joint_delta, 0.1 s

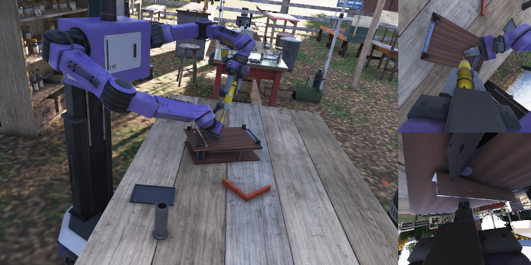R joints 71 4 80 67 -57 -38 141, 491 196 92, -3 74 -67, -100 -3 1, 2. L joints 112 71 69 104 -38 -90 27, 490 282 271, 2 -38 -92, -48 -81 32, 34. Torso joints 781. Base. Camera 1014 -883 685, -44 78 -45, 84 53 10

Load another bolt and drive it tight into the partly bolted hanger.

R498498501495502497497498 L493497499495502510491467 B500500500
